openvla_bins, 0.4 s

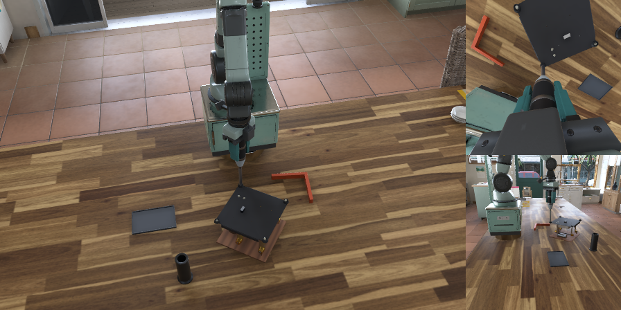R 21 -9 1366, 3 72 69, -64 54 -54, 38. Camera 1213, -3 -71 -70

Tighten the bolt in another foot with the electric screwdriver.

127 128 127 128 128 128 0
